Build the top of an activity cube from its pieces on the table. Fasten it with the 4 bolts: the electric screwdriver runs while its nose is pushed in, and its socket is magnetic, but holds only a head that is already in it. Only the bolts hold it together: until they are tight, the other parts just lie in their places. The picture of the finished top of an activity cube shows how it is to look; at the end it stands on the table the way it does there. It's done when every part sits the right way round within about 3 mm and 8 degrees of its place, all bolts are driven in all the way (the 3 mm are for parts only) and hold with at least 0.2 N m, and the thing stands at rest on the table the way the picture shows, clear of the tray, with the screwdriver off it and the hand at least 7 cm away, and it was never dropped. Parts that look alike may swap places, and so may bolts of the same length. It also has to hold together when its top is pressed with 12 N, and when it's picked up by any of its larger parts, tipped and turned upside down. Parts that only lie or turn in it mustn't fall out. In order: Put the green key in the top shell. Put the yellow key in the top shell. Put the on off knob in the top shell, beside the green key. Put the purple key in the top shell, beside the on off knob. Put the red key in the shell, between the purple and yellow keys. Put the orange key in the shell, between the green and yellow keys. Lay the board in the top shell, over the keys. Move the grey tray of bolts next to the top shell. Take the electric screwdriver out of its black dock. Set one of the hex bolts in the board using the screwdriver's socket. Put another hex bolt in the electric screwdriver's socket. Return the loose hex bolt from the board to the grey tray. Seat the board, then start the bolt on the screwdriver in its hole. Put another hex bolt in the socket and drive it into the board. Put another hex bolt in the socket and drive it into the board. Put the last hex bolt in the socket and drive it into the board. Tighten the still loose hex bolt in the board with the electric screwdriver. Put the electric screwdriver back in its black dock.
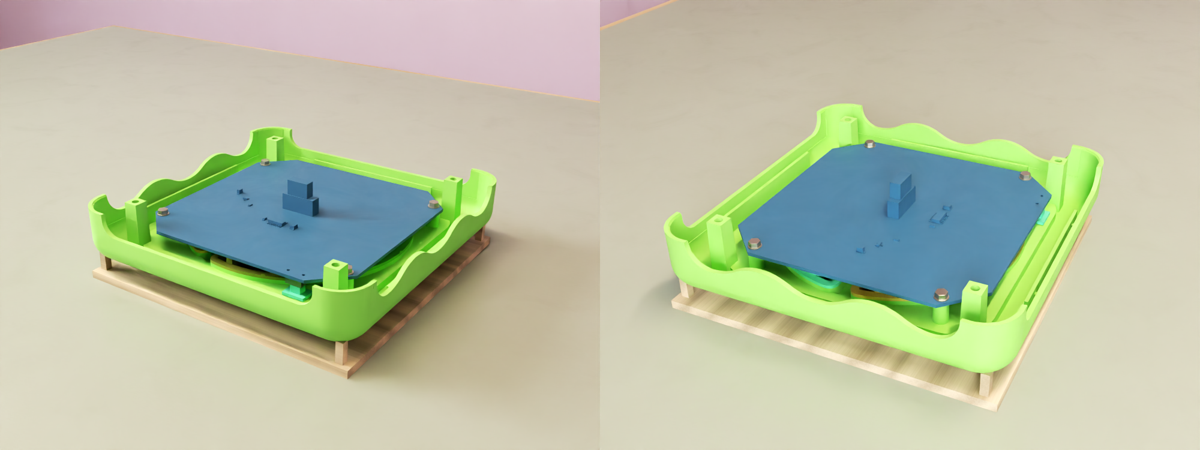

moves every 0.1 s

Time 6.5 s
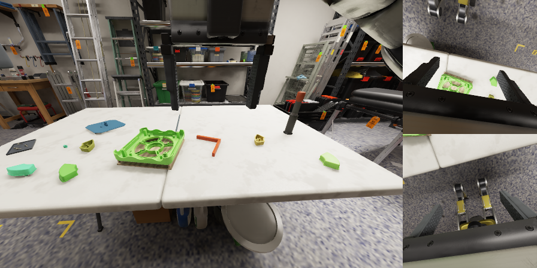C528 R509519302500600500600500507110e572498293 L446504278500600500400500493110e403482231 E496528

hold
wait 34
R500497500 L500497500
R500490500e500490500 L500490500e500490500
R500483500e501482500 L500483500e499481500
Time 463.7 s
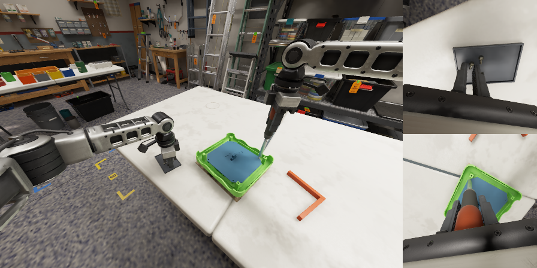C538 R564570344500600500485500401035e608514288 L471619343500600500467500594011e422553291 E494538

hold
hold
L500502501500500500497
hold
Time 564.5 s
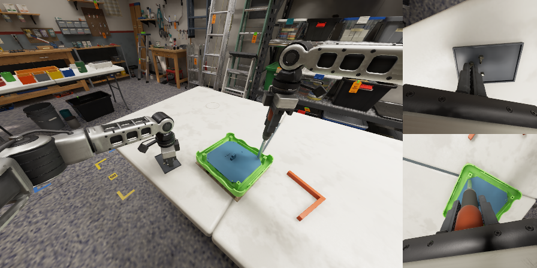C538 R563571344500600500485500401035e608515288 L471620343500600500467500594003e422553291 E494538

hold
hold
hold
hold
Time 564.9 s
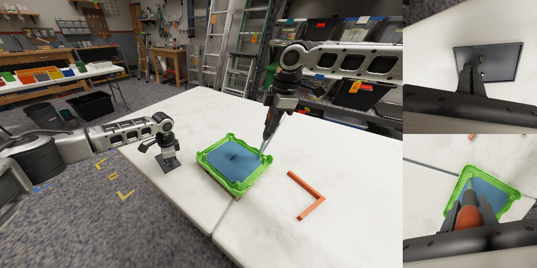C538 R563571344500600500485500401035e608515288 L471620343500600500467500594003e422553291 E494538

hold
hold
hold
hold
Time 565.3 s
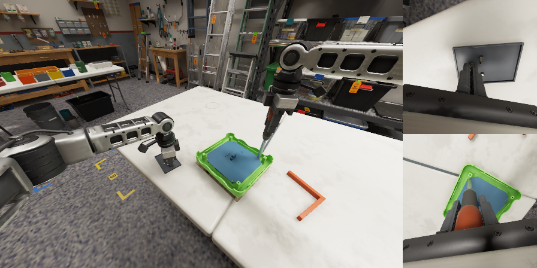C538 R563571344500600500485500401035e608515288 L471620343500600500467500594003e422553291 E494538

hold
hold
hold
hold
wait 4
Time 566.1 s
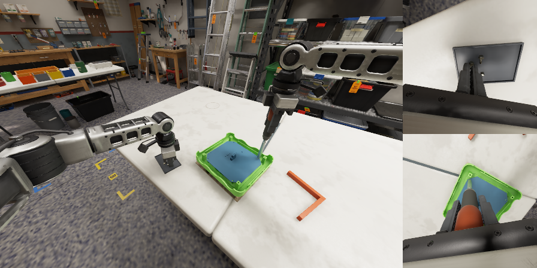C538 R563571344500600500485500401035e608515288 L471620343500600500467500594003e422553291 E494538

hold
hold
hold
hold
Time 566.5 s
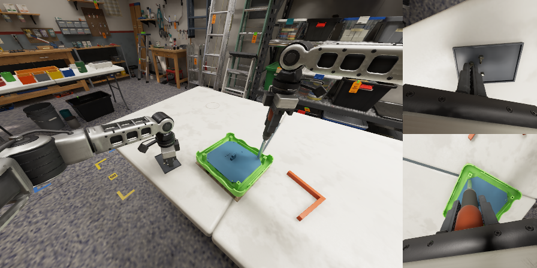C538 R563571344500600500485500401035e608515288 L471620343500600500467500594003e422553291 E494538

hold
hold
hold
hold
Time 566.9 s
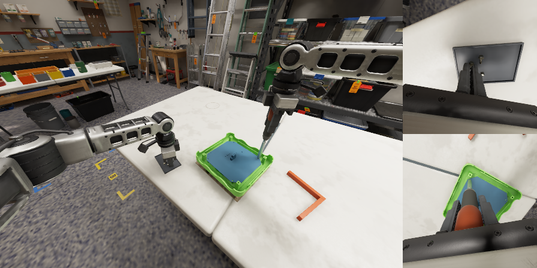C538 R563571344500600500485500401035e608515288 L471620343500600500467500594003e422553291 E494538

hold
hold
hold
hold
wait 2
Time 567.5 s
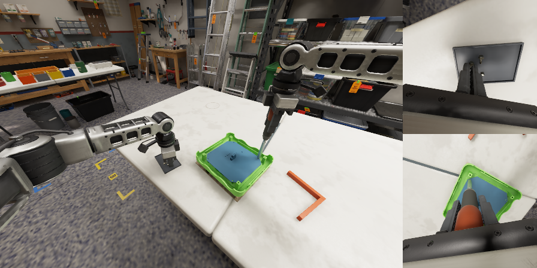C538 R563571344500600500485500401035e608515288 L471620343500600500467500594003e422553291 E494538

hold
hold
hold
hold
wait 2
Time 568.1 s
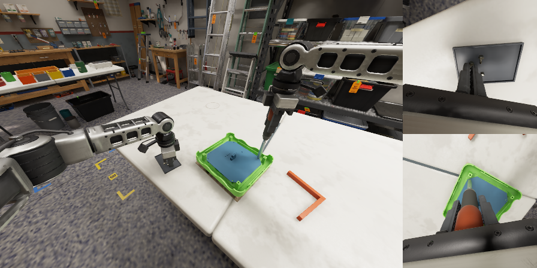C538 R563571344500600500485500401035e608515288 L471620343500600500467500594003e422553291 E494538

hold
hold
hold
hold
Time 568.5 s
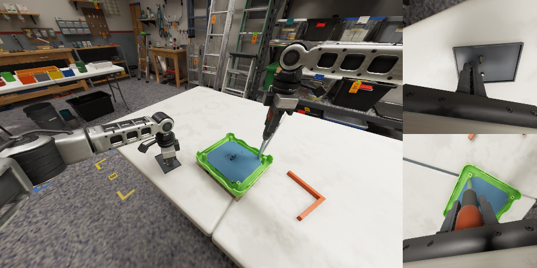C538 R563571344500600500485500401035e608515288 L471620343500600500467500594003e422553291 E494538

hold
hold
hold
hold
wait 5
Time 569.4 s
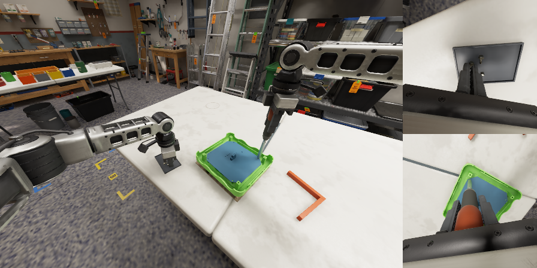C538 R563571344500600500485500401035e608515288 L471620343500600500467500594003e422553291 E494538

hold
hold
hold
hold
hold
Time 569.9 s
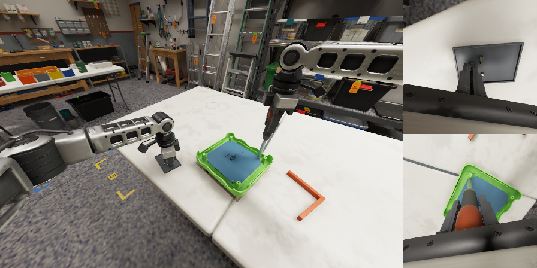C538 R563571344500600500485500401035e608515288 L471620343500600500467500594003e422553291 E494538

hold
hold
Re499497499
R500501501 Le500498501
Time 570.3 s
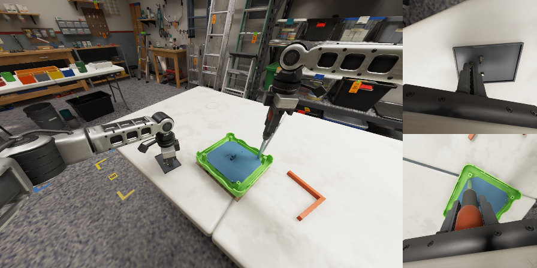C538 R563571344500600500485500401035e608514288 L471619343500600500467500594003e422553291 E494538

R500502501
hold
hold
hold
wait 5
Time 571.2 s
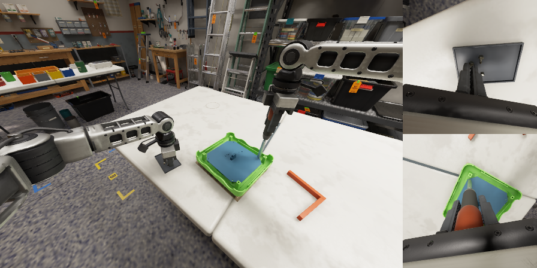C538 R563571344500600500485500401035e607514288 L471619343500600500467500594003e422552292 E494538

hold
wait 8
R500501500
R500499500
R500498501
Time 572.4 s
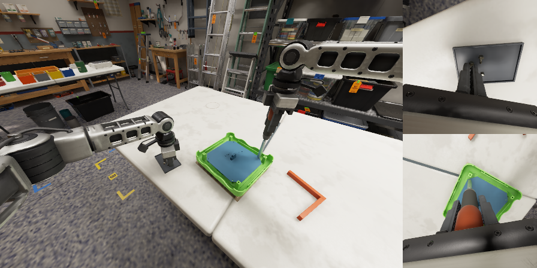C538 R563571344501600500485500401035e607514288 L471619343500600500467500594003e422552292 E494538

R500497501
R500496501
hold
R500497502
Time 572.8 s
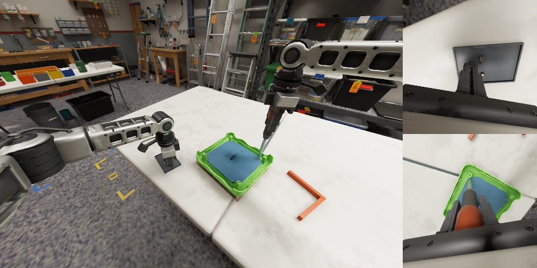C538 R563570344500600500485500401035e607514288 L471619343500600500467500594003e422551291 E494538

R501498503
hold
hold
hold
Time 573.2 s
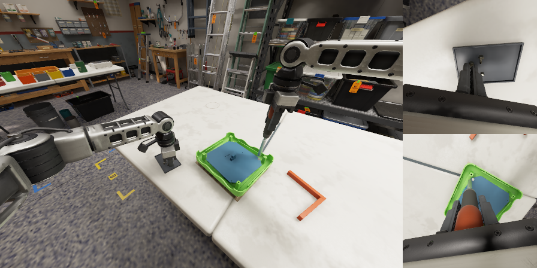C538 R563570345500600500485500401035e607514288 L471619343500600500467500594003e422552292 E494538

hold
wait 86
R500494500
R500486500
R499481501
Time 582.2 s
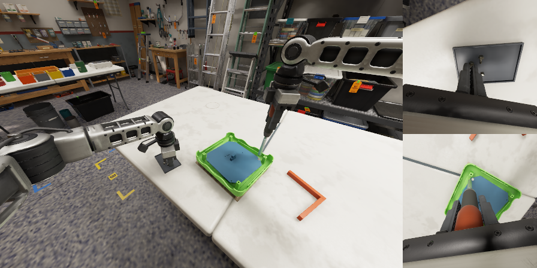C538 R563567345500600500485500401035e607513288 L471619343500600500467500594003e422552292 E494538

R499481500
R500487500
hold
hold
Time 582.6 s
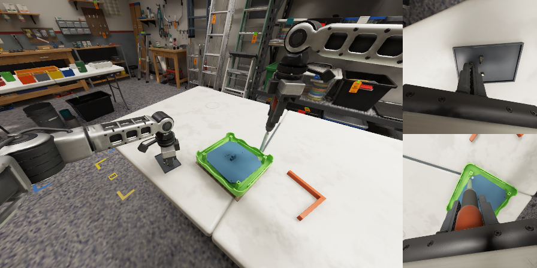C538 R563562345500600500485500401035e606511288 L471619343500600500467500594003e422552292 E494538

hold
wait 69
R499498498 L499499500
R499493492 L499489500500499499500
R498486483 L500474500499496498500
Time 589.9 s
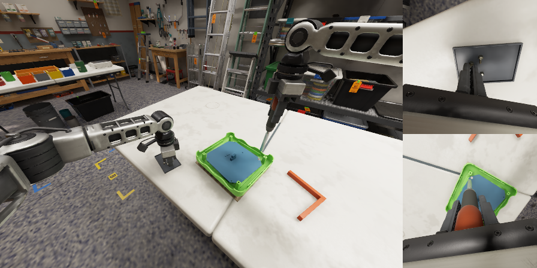C538 R563561343500600500485500401035e607511287 L470617343501600500466500594003e421551291 E494538

R497479474e509490486 L504461498496489495500
R497474468 L509457497493481491500
R496472465 L520469492490476489500
R495472463 L530483488488474488500
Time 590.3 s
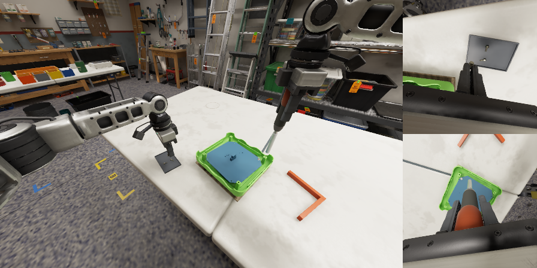C538 R561551330500600501485501401035e612507280 L475601341513599493444514582003e420546292 E494538

R495472463 L536492485487474488500
R495474464 L538495485486474489500e508507502
R496479467 L539496485484475490500
R497487473e505492486 L539496485483475490500
